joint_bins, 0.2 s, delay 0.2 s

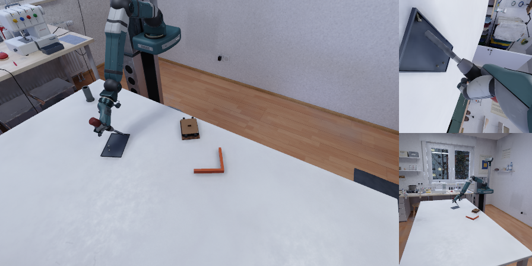R joints 76 61 85 -30 -67, 219 -726 93, -38 -73 -56, 88 -47 2, 0, tips 35 65 102, 20 40 65, 5 40 64. Torso joints 641. Base. Camera 942 -1101 780, -31 63 -71, 89 46 2

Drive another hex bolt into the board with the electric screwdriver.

131 134 111 161 144 0 128 128 128 128 128 128 128 128 128 128 128 128 128
